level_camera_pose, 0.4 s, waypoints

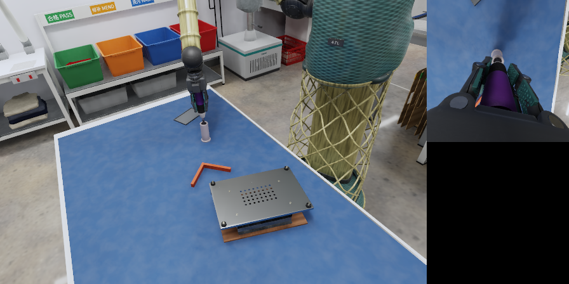R -116 637 1089, 3 100 2, 100 -3 -3, 35. Base. Camera 831, -6 61 79, 100 9 0
R471659522503600502600497497035 B500500500

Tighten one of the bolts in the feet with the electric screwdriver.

R472638519504600502600496500025
